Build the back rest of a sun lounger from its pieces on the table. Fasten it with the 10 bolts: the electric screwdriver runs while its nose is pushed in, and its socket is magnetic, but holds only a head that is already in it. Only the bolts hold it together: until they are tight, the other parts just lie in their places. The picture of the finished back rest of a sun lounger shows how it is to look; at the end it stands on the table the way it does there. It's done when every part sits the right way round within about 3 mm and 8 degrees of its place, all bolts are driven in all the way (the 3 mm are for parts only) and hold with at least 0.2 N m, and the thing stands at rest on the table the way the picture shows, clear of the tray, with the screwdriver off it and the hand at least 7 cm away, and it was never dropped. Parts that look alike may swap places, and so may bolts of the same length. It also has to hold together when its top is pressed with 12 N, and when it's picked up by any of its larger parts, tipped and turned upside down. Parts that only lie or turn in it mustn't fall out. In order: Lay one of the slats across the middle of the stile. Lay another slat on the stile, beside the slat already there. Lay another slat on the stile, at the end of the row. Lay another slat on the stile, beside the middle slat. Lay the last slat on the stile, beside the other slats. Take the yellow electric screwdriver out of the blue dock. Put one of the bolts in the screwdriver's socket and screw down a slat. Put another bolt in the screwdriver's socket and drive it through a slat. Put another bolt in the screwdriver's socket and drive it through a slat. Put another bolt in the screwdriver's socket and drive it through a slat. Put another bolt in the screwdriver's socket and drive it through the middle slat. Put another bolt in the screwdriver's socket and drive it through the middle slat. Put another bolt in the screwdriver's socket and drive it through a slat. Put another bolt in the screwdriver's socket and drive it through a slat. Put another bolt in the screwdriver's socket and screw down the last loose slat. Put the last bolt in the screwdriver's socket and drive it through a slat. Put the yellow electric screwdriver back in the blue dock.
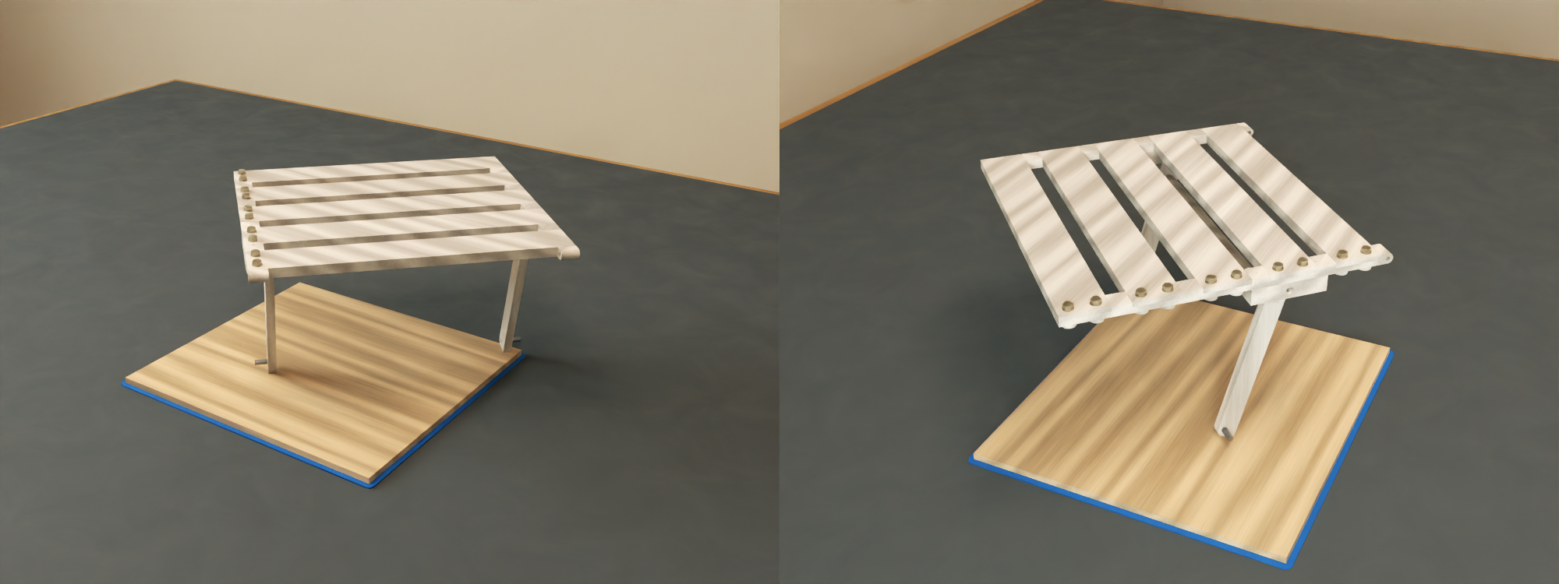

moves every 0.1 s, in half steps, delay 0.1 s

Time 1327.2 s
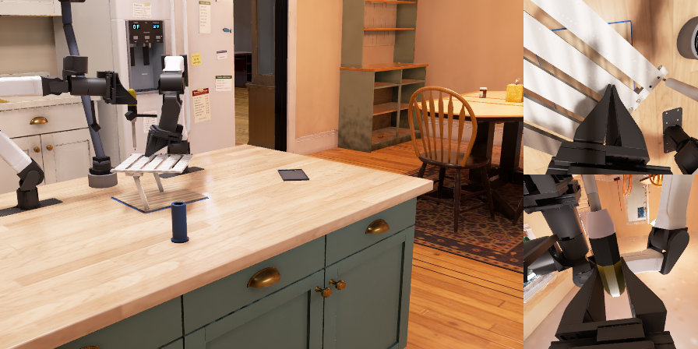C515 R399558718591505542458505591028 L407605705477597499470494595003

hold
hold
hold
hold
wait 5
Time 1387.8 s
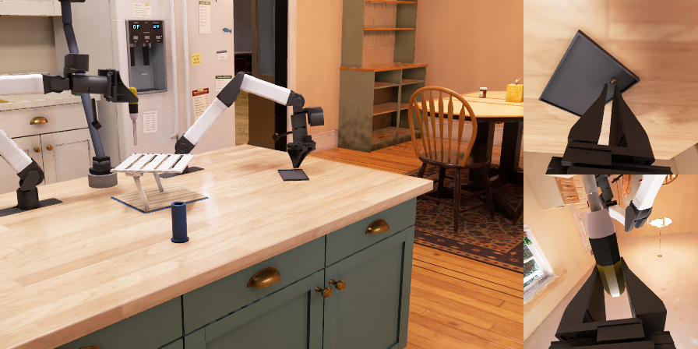C515 R400556719590505542457505590028 L534633784509599489587497549010

hold
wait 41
L490512494499502504500
hold
hold
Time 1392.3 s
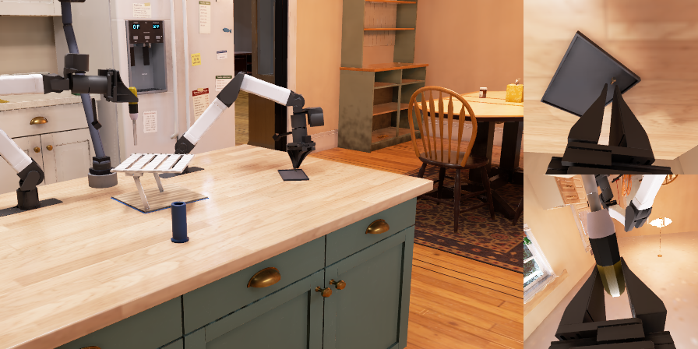C515 R400556719590505542457505590028 L534634784509599489588498548010

hold
hold
hold
hold
hold
hold
hold
hold
hold
hold
L497508495
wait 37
L499508494
L506510492498506500500
L514512491498510498500
L520518487499514496500
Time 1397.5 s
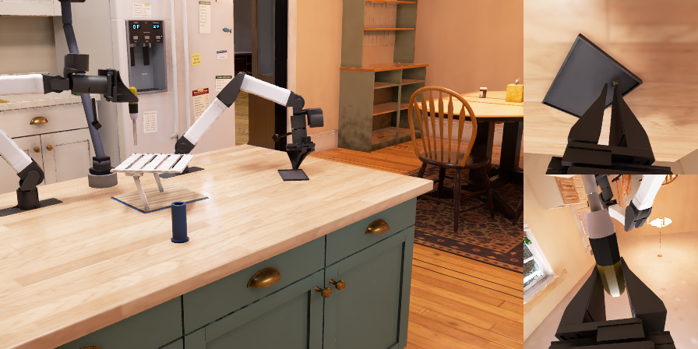C515 R400556719590505542457505590028 L533635784508599488589499546010

L520520487499516496500
L511524487498512500500
L504524489498508502500
L502524489
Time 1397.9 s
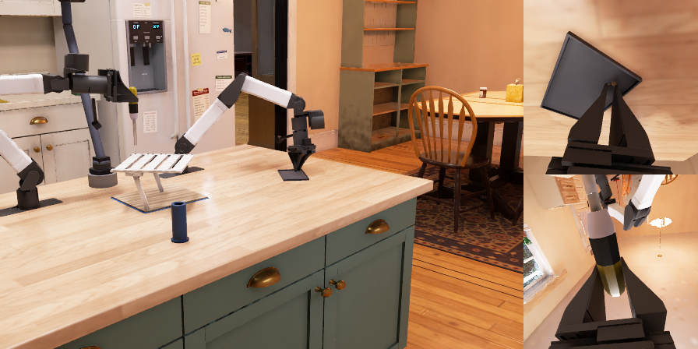C515 R400556719590505542457505590028 L535636783508599488591498541011

hold
L498526492499502504500
hold
hold
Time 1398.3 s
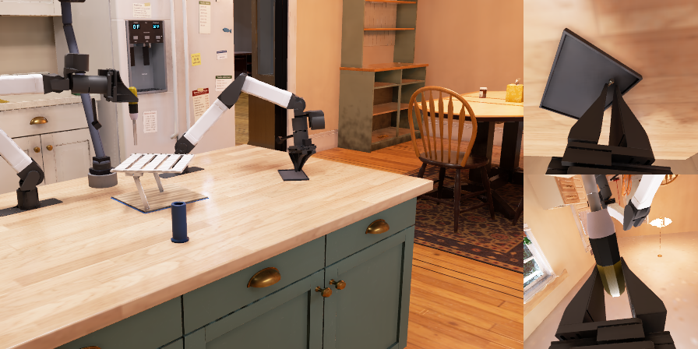C515 R400556719590505542457505590028 L535637782508599488592497540010

hold
hold
hold
hold
hold
hold
hold
hold
hold
hold
hold
hold
L495522495
L495522497
L494522499499500506500
L491522498
hold
L489522498
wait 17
L488520501
L486514503
L486506503
L487494507501500504500
L488492509
hold
L490496508498500502500
L494500508
L494502510500500500500
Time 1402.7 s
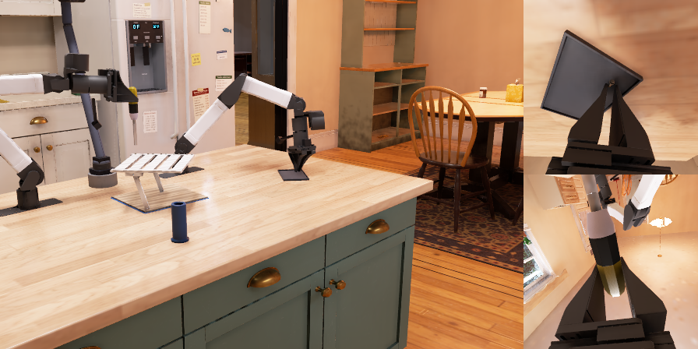C515 R400556719590505542457505590028 L535636783508599488592498540010

L496502509
hold
L496504509500498502500
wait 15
L496500509
L498494511
L499492513502498502500
L498490511
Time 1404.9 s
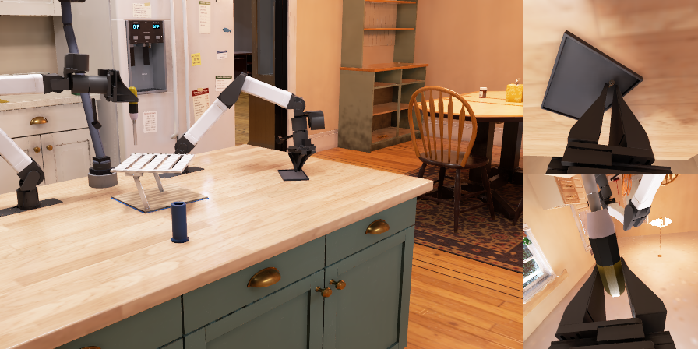C515 R400556719590505542457505590028 L535636784508599488592498540010

L500496510
L500504510
L500510508502498500500
hold
